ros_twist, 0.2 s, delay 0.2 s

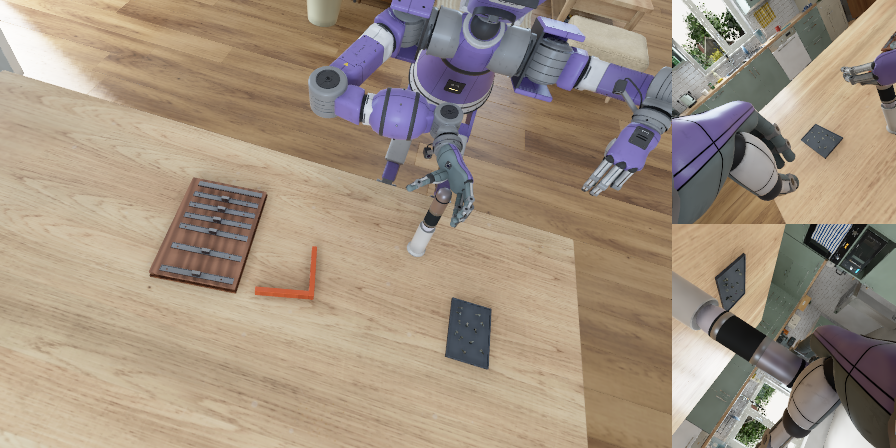R 597 -19 214, 90 -42 -10, 42 91 -7, 96, tips 15 -12 123, 21 106 124, 4 106 125, -12 106 122. L 490 283 292, 16 -6 -98, -93 34 -17, 15, tips 15 -32 125, 24 -62 126, 7 -62 125, -10 -40 66. Base. Camera 1223 -156 902, -59 -5 -81, -26 96 13

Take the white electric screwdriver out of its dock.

right_twist: {linear: {x: 0.023, y: -0.007, z: -0.098}, angular: {x: 0.00, y: 0.00, z: 0.00}}
right_gripper: {position: 0.096}
right_thumb: {thumb_x: 0.000, thumb_y: 0.000, thumb_z: 0.000}
right_index: {index_x: 0.000, index_y: 0.000, index_z: 0.000}
right_middle: {middle_x: 0.000, middle_y: 0.000, middle_z: 0.000}
right_ring: {ring_x: 0.000, ring_y: 0.000, ring_z: 0.000}
left_twist: {linear: {x: 0.000, y: 0.000, z: 0.000}, angular: {x: 0.00, y: 0.00, z: 0.00}}
left_gripper: {position: 0.015}
left_thumb: {thumb_x: 0.000, thumb_y: 0.000, thumb_z: 0.000}
left_index: {index_x: 0.000, index_y: 0.000, index_z: 0.000}
left_middle: {middle_x: 0.000, middle_y: 0.000, middle_z: 0.000}
left_ring: {ring_x: 0.000, ring_y: 0.000, ring_z: 0.000}
cmd_vel: {linear: {x: 0.000, y: 0.000}, angular: {z: 0.00}}
